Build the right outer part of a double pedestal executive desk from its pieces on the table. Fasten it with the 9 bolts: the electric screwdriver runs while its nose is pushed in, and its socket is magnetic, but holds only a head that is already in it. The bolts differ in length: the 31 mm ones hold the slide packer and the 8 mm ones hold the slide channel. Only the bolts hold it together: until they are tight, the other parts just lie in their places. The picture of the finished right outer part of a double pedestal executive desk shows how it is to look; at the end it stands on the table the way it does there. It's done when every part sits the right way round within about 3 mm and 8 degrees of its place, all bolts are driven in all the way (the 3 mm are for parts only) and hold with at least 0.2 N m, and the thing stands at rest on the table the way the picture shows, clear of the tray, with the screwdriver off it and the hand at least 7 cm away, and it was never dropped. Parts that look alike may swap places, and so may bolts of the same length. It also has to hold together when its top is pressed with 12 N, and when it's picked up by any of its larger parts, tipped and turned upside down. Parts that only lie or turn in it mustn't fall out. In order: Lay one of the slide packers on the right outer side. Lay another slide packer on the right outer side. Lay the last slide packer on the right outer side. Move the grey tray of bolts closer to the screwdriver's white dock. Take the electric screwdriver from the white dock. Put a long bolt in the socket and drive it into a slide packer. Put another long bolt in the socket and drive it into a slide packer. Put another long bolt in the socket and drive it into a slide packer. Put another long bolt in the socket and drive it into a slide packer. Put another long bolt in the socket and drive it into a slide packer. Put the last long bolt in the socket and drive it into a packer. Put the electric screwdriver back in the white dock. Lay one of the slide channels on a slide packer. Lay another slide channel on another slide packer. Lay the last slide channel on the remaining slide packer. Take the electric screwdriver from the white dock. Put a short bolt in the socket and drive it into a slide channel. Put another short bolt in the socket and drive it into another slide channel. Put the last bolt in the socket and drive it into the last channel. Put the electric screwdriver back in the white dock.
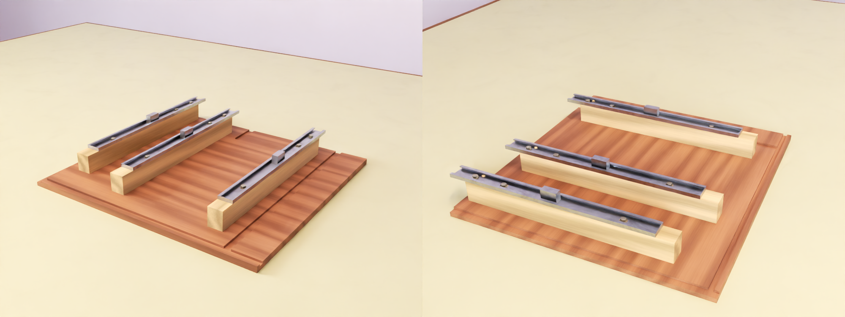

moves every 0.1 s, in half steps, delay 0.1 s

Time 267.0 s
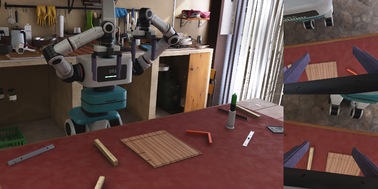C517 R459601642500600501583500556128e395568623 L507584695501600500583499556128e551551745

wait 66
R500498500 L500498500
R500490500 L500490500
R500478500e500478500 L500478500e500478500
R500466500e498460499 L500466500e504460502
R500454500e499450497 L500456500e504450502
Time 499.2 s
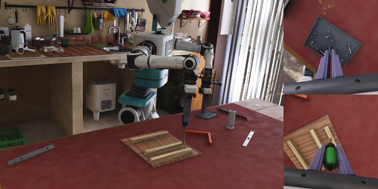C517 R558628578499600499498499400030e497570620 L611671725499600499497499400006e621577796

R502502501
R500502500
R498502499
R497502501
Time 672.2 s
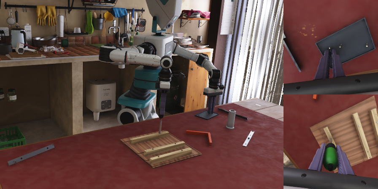C517 R534638625499600499497498400030e461566635 L625674733500600500413500451009e618599807

R501508498
L501502498500500500497
R500510500
hold
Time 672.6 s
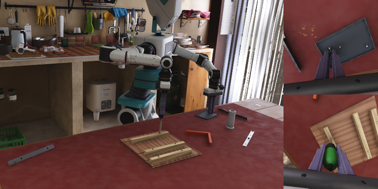C517 R534638625499600499497498400030e461566635 L625674733500600500413500451009e618599807

L501502498500498500507
hold
L500502500500500500497
hold
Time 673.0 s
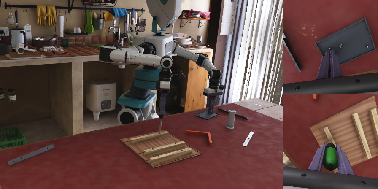C517 R534638625499600498497498400030e461566635 L625674733500600500413500451006e618599807

L498502499500500500497
hold
L501500498
L501500498500500500507
hold
L500500500500500500507
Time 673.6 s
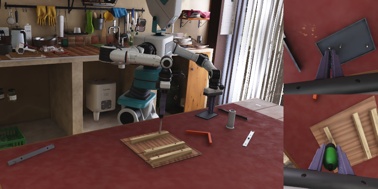C517 R534638625499600498497498400030e461566635 L625674733500600500413500451003e618599807

L500500500500500500507
L501500498500500500514
L501500498500500500507
hold
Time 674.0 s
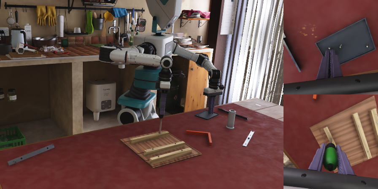C517 R534638625499600498497498400030e461566635 L625674733500600500413500451006e618599807

hold
hold
L501498498
L501494498
L501490498
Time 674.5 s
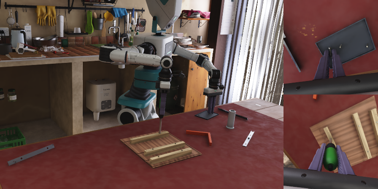C517 R534638625499600498497498400030e461566635 L625673733500600500413500451010e618598807

L500490500
L500490500
L498492499
hold
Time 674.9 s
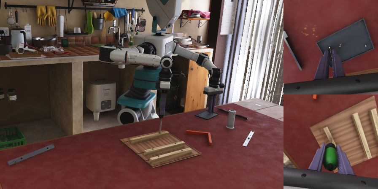C517 R534638625499600498497498400030e461566635 L625671733500600500413500451010e619597807

hold
L501500498
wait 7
R499508497
hold
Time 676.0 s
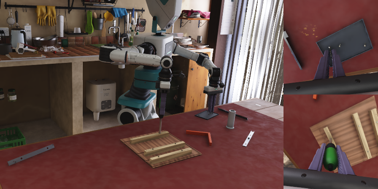C517 R534638625499600498497498400030e461566635 L625671732500600500413500451010e619597807

hold
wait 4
L500502500
L502506501502498501500
L502508501502496501500
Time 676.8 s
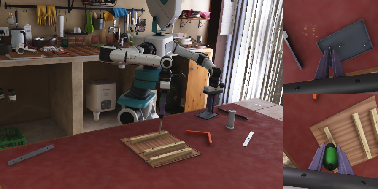C517 R534638625499600499497499400030e461566635 L625671733500600500413500450010e618597807

L501510498
L501510498500498500500
L500510500500498500500
L500508500
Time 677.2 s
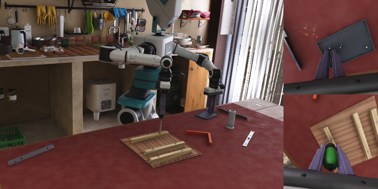C517 R534638625499600499497499400030e461566635 L625673733500600500414500449010e618598807

L501506498
hold
hold
L501502498500500500497
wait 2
